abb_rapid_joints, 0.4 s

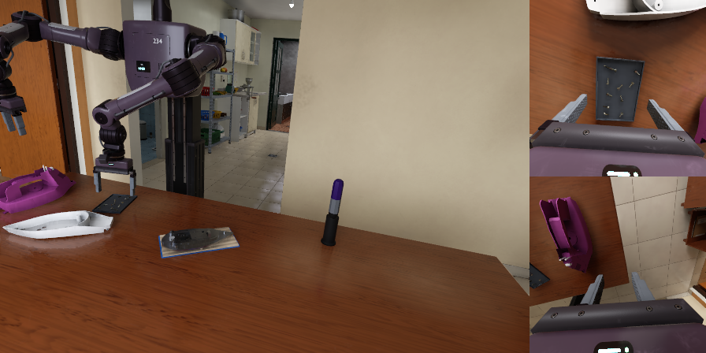R joints 109 65 -123 102 -84 7 -48, 402 -382 232, -19 -7 -98, -12 -99 10, 50. L joints 74 11 -114 91 -60 -17 5, 365 -7 55, 1 -4 -100, 28 -96 4, 110. Torso joints 818. Base. Camera 1186 750 493, -92 -23 -32, -27 96 8
T_ROB_R: MoveAbsJ [109.1,65.0,-123.4,102.2,-84.0,7.2,-48.3], vmax, fine, tool0;
T_ROB_R: g_MoveTo 49.6;
T_ROB_L: MoveAbsJ [73.6,10.5,-114.5,91.1,-60.3,-17.0,5.5], vmax, fine, tool0;
T_ROB_L: g_MoveTo 109.7;
Set_torso [818.5];
Set_base [0.0,0.0,0.0];

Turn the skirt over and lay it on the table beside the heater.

T_ROB_R: MoveAbsJ [108.8,64.8,-123.3,101.8,-84.1,7.3,-48.4], vmax, fine, tool0;
T_ROB_R: g_MoveTo 50.2;
T_ROB_L: MoveAbsJ [76.8,12.0,-111.5,95.8,-64.7,-15.7,8.8], vmax, fine, tool0;
T_ROB_L: g_MoveTo 110.0;
Set_torso [819.3];
Set_base [0.0,-0.1,0.0];
